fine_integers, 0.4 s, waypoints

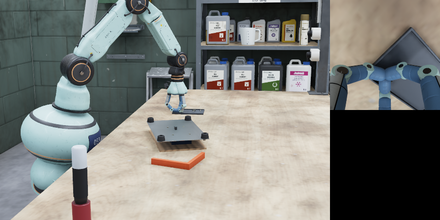R 342 292 764, 0 0 -100, 96 27 0, 0, tips 0 -6 131, 6 3 132, -7 4 132. Base. Camera 685 -1849 1244, -18 96 -21, 98 18 -1
34156,29163,76435,18993,25005,-41,0,0,-645,13119,601,336,13173,-702,377,13230,0,0,0

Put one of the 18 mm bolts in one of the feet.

34243,29159,78573,18995,24998,-36,0,0,-488,12995,276,272,13028,-240,133,12893,-1,-13,0
